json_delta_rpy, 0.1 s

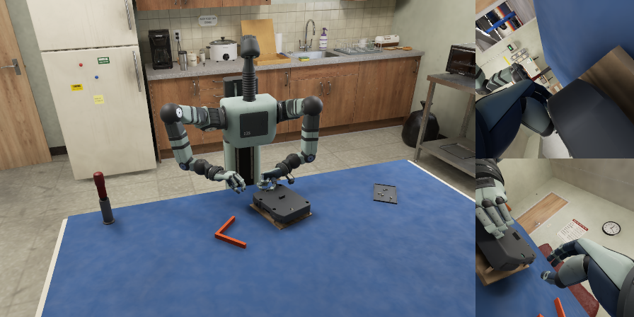R 479 -172 864, 53 45 -72, 55 46 69, 18, tips 13 24 105, 20 55 105, 5 54 106, -8 34 56. L 458 -56 826, 81 -47 -34, 50 87 0, 2, tips 15 -30 90, 15 -51 91, 6 -37 57, -8 -34 51. Base. Camera 1668 -482 1615, -87 22 -44, 26 96 -3

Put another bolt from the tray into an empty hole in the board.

{"left": {"position": {"x": 0.1, "y": 0.2, "z": 1.3}, "grip": 0.03}}
